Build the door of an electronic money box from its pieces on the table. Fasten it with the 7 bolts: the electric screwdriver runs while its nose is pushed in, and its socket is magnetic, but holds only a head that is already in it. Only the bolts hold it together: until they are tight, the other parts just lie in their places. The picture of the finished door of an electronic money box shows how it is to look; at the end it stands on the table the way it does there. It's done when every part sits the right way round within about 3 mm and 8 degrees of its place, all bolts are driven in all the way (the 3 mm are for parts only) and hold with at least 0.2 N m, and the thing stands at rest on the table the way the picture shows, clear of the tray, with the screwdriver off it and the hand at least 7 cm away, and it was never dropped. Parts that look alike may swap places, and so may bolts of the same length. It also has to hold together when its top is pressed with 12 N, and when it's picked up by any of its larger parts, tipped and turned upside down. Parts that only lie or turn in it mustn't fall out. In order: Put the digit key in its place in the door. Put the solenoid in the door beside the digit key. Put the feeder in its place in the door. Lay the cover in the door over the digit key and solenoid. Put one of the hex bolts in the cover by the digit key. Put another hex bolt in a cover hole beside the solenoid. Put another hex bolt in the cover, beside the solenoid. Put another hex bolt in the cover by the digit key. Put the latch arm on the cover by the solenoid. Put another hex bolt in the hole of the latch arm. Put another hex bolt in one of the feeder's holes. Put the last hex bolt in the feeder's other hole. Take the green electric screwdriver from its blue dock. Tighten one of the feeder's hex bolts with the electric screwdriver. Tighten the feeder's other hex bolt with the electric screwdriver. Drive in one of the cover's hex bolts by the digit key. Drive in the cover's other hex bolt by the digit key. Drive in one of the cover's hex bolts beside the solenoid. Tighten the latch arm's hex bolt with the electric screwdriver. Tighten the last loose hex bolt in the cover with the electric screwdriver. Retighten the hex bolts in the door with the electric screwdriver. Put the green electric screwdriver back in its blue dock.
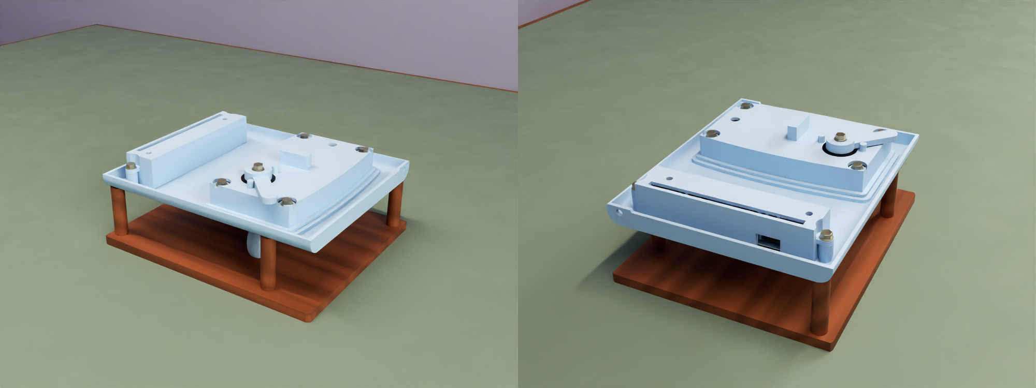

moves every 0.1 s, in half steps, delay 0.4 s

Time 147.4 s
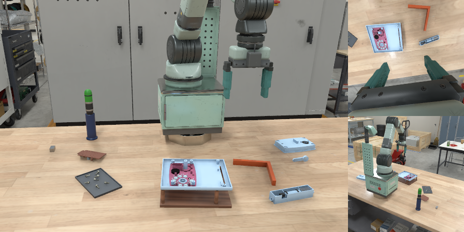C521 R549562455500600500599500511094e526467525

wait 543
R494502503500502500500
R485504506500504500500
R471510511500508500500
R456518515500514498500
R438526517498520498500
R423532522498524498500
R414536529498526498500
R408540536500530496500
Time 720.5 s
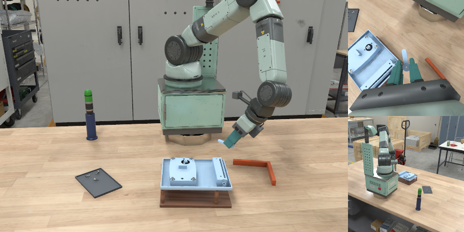C521 R545612488456583535561499579021e564496512

R426508474502510504500
R440506479502508502500
R461506488
R477504493500502500500
R490502497
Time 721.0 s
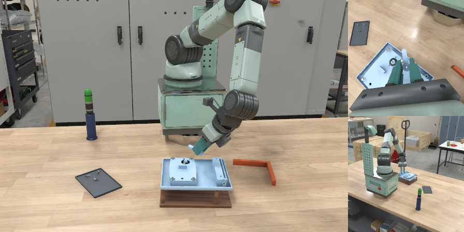C521 R519615480457580542569499572021e554501501

hold
hold
hold
hold
hold
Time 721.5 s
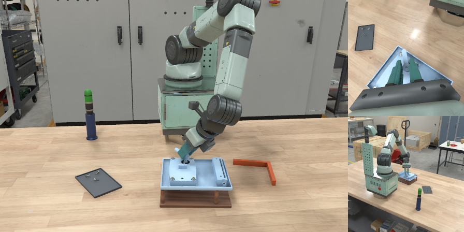C521 R510616476458579545572499569021e548503496

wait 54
R500502500
R502504498
R502506498
R500508500500500502500
R500510502
R500510502
R500508500
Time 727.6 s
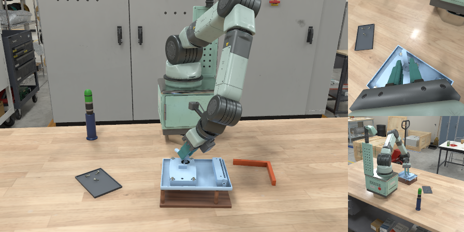C521 R510616476458579545572499569021e548504496

R498506500
R498504502
hold
R498500504500498498500
R498500502498498498500
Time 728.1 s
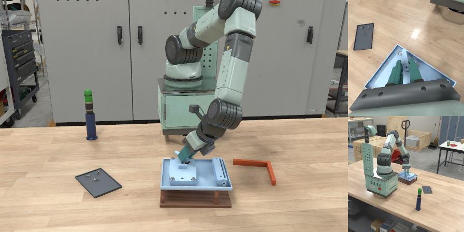C521 R510619476457579544572500570021e549506495

R498502502494500495500
R498502502492500495500
R498502502493500493500
R498502502495500493500
R498502502495500493500
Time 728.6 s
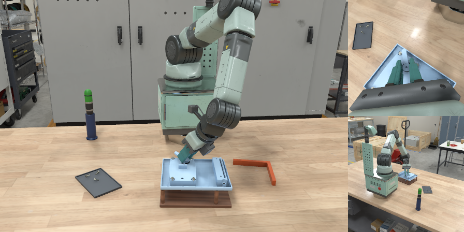C521 R510619477458580543571500570021e548505495

R500502502493500493500
R500500502493500493500
R500500502493500493500
R500502502493500493500
R500502502493500491500
